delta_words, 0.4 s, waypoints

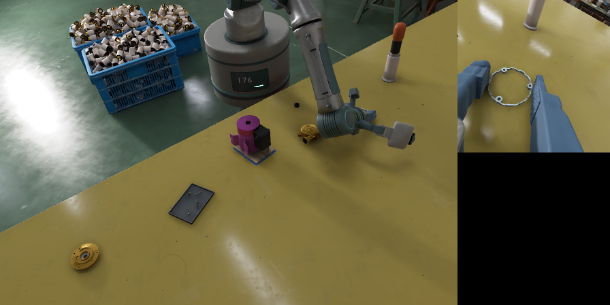R 342 760 864, 59 50 63, 76 -7 -65, 66. Base. Camera 781, -9 71 70, 99 13 0

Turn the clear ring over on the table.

R up 31 tipnear 4 ccw 2 tipright 3 close 4 B500500500
